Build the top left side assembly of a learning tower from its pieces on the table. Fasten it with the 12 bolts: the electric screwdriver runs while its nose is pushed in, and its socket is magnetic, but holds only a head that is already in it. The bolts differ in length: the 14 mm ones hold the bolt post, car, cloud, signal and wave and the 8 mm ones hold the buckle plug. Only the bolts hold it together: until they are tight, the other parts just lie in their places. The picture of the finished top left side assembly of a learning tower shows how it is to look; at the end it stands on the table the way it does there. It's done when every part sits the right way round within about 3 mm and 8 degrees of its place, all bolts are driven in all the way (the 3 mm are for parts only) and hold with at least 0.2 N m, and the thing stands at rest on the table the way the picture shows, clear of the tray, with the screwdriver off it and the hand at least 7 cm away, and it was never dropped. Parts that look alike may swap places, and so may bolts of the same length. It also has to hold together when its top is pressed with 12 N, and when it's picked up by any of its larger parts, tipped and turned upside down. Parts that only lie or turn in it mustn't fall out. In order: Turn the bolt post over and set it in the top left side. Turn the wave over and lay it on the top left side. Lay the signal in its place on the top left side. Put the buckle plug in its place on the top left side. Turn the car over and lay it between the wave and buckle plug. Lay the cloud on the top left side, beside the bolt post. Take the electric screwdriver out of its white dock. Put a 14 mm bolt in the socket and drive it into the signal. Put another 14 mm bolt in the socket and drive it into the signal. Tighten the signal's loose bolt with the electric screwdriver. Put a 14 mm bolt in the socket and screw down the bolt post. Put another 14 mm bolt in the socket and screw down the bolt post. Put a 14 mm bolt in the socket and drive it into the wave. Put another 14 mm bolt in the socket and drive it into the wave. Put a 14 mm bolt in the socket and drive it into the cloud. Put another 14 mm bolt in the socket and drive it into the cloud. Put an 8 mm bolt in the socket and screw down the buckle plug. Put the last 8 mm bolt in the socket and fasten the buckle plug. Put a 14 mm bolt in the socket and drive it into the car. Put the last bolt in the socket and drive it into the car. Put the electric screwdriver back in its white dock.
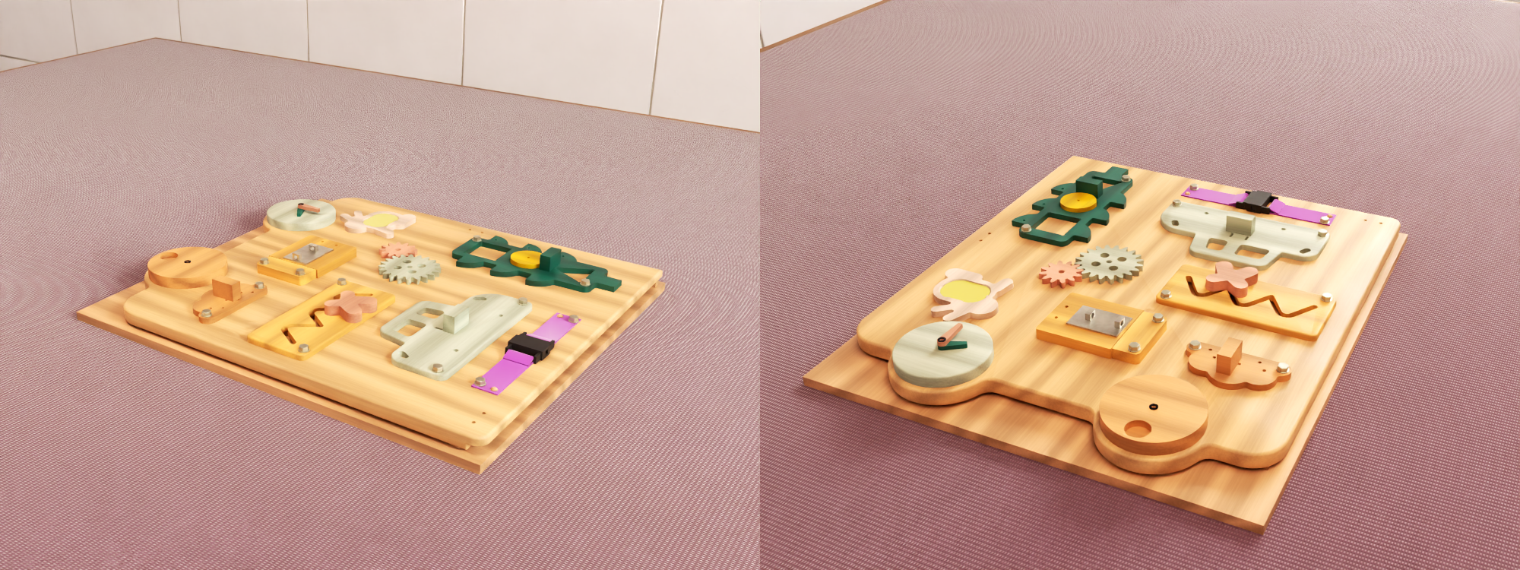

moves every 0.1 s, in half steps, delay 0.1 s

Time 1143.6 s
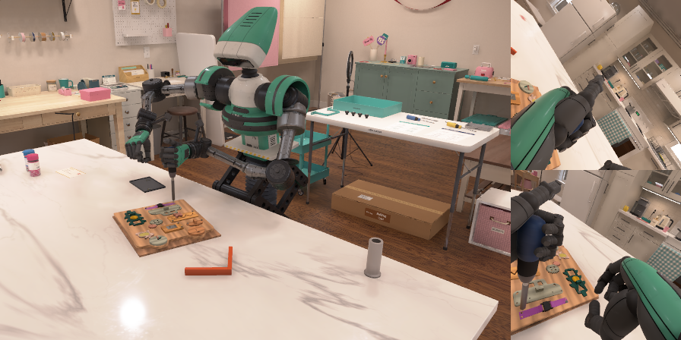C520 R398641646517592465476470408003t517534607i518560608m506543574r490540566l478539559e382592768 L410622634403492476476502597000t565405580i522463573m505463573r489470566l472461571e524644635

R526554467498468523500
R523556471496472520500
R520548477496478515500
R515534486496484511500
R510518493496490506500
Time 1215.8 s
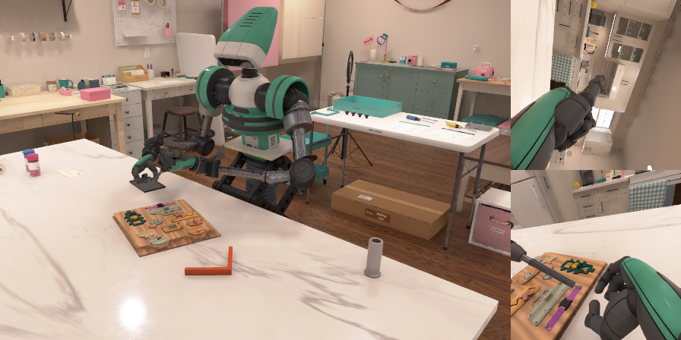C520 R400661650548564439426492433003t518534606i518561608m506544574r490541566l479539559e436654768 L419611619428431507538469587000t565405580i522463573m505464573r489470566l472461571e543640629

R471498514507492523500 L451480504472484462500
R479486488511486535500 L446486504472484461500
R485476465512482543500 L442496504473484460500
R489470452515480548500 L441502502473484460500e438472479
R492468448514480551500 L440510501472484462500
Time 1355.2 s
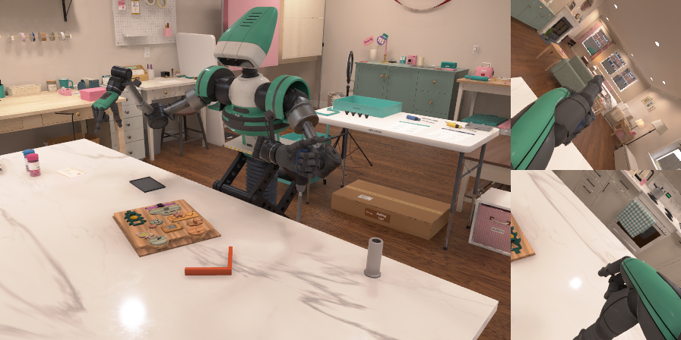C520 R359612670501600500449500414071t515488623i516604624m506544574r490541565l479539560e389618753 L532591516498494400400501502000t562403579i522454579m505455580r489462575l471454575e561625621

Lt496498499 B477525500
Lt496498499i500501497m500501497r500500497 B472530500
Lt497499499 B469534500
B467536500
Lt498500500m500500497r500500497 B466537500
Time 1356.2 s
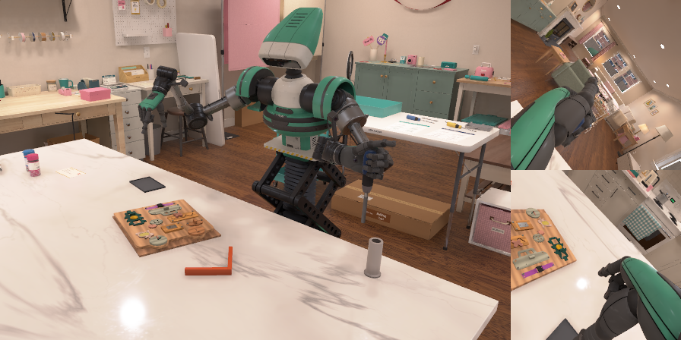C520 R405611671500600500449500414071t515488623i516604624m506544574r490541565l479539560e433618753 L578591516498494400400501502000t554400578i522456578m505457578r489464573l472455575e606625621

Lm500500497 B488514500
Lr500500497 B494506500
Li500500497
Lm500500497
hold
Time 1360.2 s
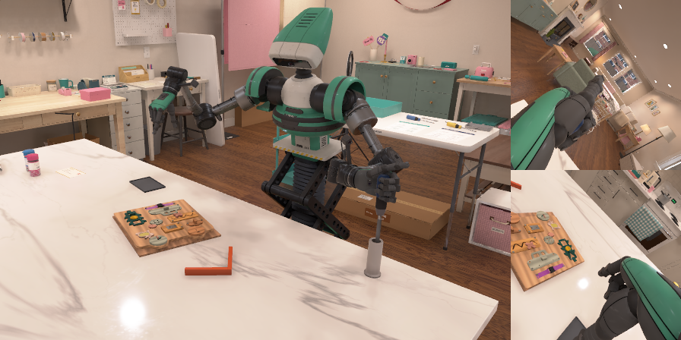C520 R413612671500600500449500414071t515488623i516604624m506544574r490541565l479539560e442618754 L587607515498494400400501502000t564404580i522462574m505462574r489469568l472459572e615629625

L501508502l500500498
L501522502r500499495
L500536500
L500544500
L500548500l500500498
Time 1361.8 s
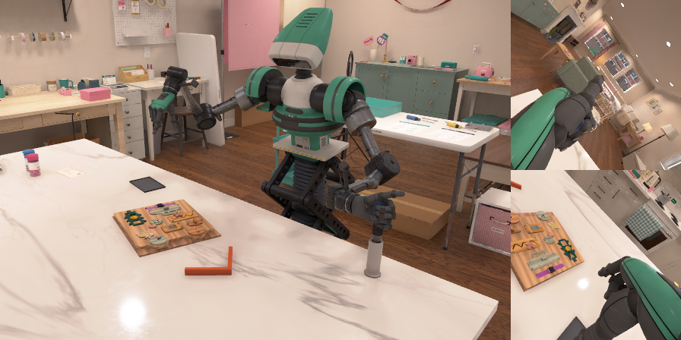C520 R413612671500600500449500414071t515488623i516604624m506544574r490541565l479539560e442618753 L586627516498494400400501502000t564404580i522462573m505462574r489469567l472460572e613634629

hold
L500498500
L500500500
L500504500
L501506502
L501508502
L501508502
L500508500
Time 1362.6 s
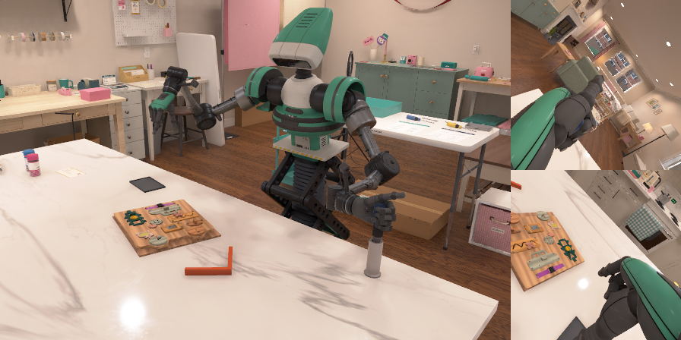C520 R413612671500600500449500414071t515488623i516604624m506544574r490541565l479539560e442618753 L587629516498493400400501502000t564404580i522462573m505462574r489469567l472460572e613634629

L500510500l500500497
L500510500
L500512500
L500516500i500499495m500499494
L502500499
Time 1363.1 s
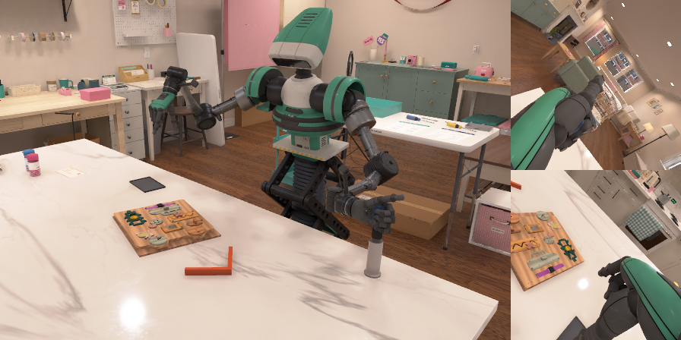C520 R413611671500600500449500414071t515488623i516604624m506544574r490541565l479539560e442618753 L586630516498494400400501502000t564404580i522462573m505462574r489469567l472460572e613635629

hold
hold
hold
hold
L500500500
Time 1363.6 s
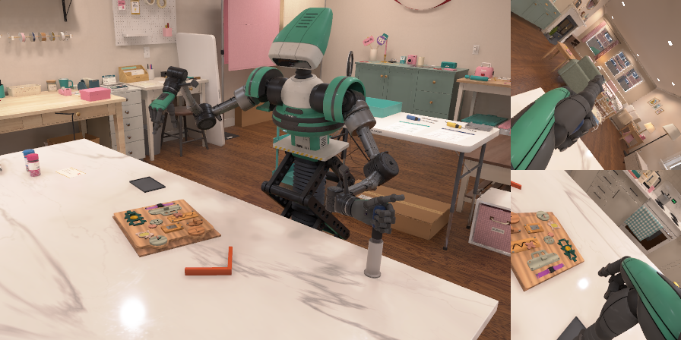C520 R413612671500600500449500414071t515488623i516604624m506544574r490541565l479539560e442618753 L587630516498494400400501502000t564404580i522462573m505463574r489470567l472460572e613635629

Li500500495m500499495r500499496
Li500496498m500497499r500495499l500498497
Li500493502m500492503r499489508l500497499
Li501487505m500486508r499483512l499495498
Li501486506m500485508r499485507l499494496
Li501488502m500487504r499489503l499495494
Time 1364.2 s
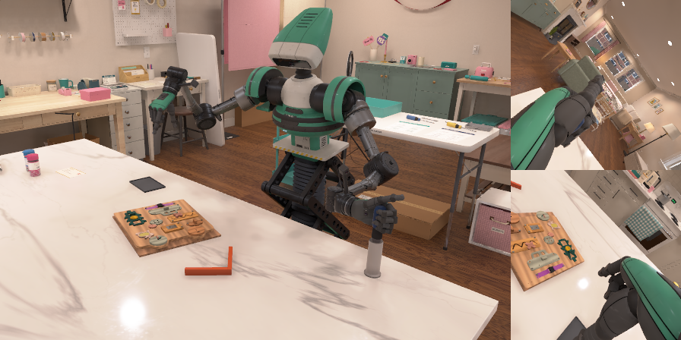C520 R413612671500600500449500414071t515488623i516604624m506544574r490541565l479539560e442618753 L586630516498494400400501502000t564405580i522453579m505453581r488457578l472455574e613635629

Li500492502m500494505r499491503l499495499
Li500487511m501491515r499484515l498489507
Li502468523m500481524r496463525l497477515
Li501472520m500475521r499470521l497478513
Li500486509r501485509l499486508
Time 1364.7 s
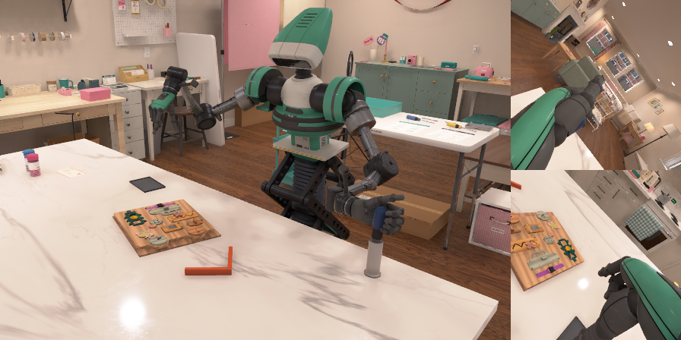C520 R413612671500600500449500414071t515488623i516604624m506544574r490541565l479539560e442618753 L587630516498494400400501502000t564405580i523424601m505431604r485426602l468437587e613635629

Li499501502m500489503r502501502l500498503
Lm500496501r501504500l501502501
L504500503l500503500
L508500507r500501500
L514500515l500501500
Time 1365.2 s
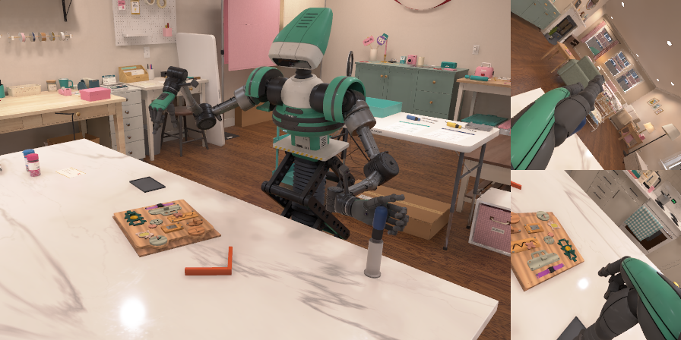C520 R413612671500600500449500414071t515488623i516604624m506544574r490541565l479539560e442618753 L587630516498494400400501502000t564405580i523419605m505416611r487421606l468431591e613635629

L518500522
L522500527
L529500531
L529502532
L530502534e542490522
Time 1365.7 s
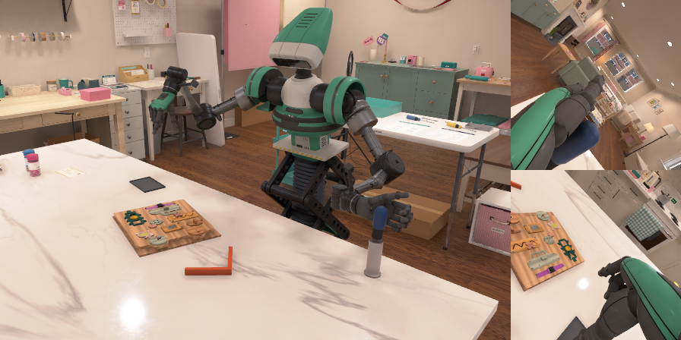C520 R413612671500600500449500414071t515488623i516604624m506544574r490541565l479539560e442618753 L592630522498494400400501502000t564405580i523419605m505416611r487421606l468432591e620635634

L528502538
L524500544
L516502555
L508504565
L503506570e532498538
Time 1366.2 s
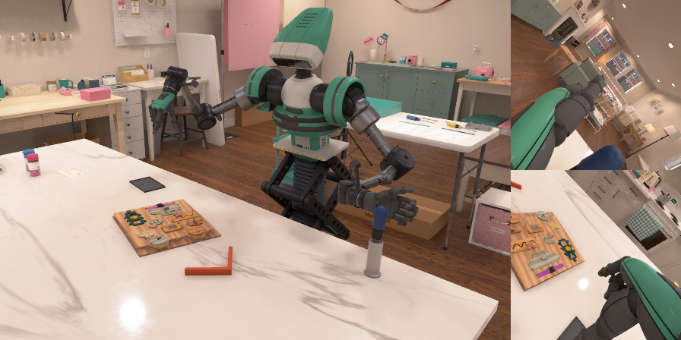C520 R413612671500600500449500414071t515488623i516604624m506544574r490541565l479539560e442618753 L599631536497494400400501503000t564405580i523419605m505416611r487421606l468432591e633634644

L502504568
L503502555
L503502541
L500500522
hold
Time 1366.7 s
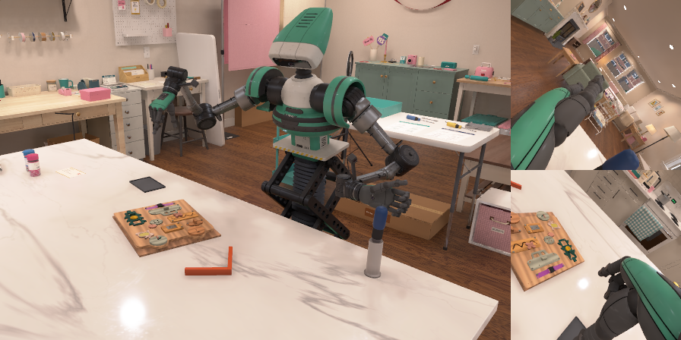C520 R413612671500600500449500414071t515488623i516604624m506544574r490541565l479539560e442618753 L599632551497494400400501503000t564405580i523419605m505416611r487421606l468432591e638633652

hold
hold
L500500500
hold
hold
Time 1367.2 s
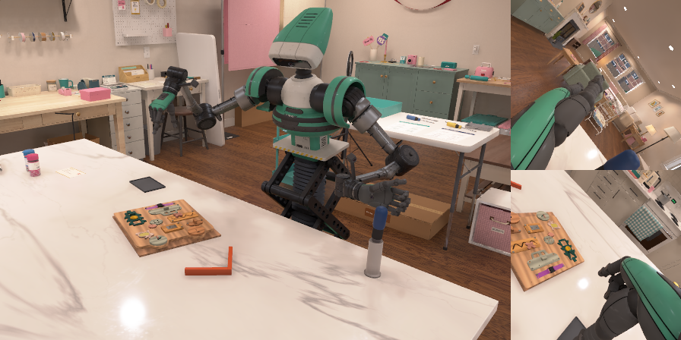C520 R413612671500600500449500414071t515488623i516604624m506544574r490541565l479539560e442618753 L599632551498494400400501502000t564405580i523419605m505416611r487421606l468432591e638633652

hold
hold
hold
hold
hold
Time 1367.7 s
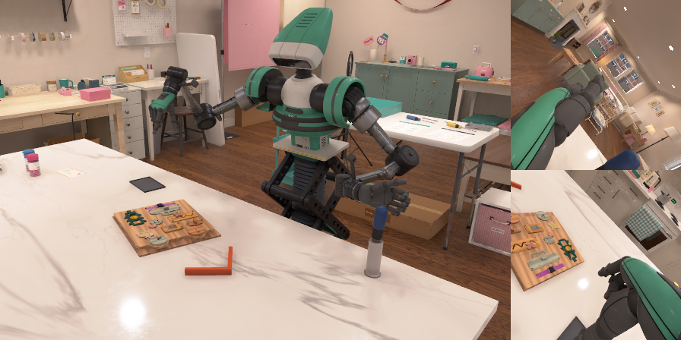C520 R413612671500600500449500414071t515488623i516604624m506544574r490541565l479539560e442618753 L599632551498494400400501502000t564405580i523419605m505416611r487421606l468432591e638633652

done
